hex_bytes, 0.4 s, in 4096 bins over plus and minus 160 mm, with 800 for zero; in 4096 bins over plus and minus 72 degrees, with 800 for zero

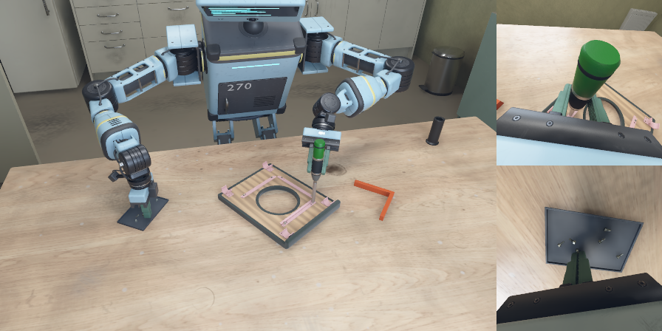R -326 861 899, 0 100 0, 1 0 100, 2. L 193 714 925, -21 56 -80, -97 0 25, 31. Base. Camera 876, -1 60 80, 100 1 0

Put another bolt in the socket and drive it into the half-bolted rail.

800800800800800800FFF7FC7F7827800800800FFF800800800
